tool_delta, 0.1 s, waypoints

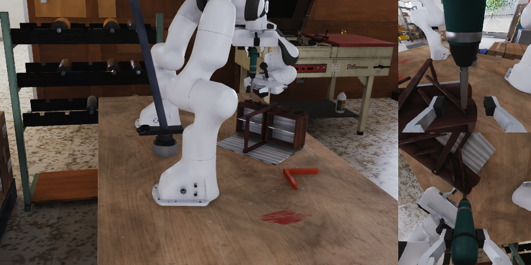R 251 300 1852, 1 100 0, -100 1 4, 31. L 267 462 1865, -73 13 -67, -68 0 73, 56. Camera 674, 1 34 94, 100 -3 0

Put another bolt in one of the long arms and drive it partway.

R500500504500500501470 L500499499499500500500
